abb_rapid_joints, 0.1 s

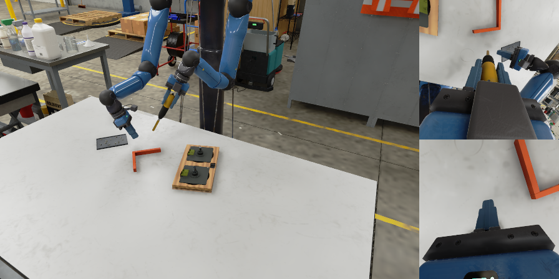R joints 3 24 68 24 -100 64, 548 -151 43, -13 41 -90, 91 42 6, 0. L joints -17 10 122 17 -104 48, 499 24 230, 33 -40 -86, 30 -82 49, 31. Torso joints 687. Base. Camera 1494 615 791, -78 -30 -55, -37 93 1
T_ROB_R: MoveAbsJ [3.1,23.7,67.7,24.2,-100.2,63.8], vmax, fine, tool0;
T_ROB_R: g_MoveTo 0.0;
T_ROB_L: MoveAbsJ [-16.8,9.6,121.6,17.0,-103.8,47.7], vmax, fine, tool0;
T_ROB_L: g_MoveTo 31.2;
Set_torso [687.0];
Set_base [0.0,0.0,0.0];

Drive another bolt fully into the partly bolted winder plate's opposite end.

T_ROB_R: MoveAbsJ [2.5,22.2,72.6,14.5,-97.7,57.2], vmax, fine, tool0;
T_ROB_L: MoveAbsJ [-15.6,9.4,122.0,17.5,-104.3,46.9], vmax, fine, tool0;
T_ROB_L: g_MoveTo 0.0;
Set_base [0.0,-0.1,0.0];
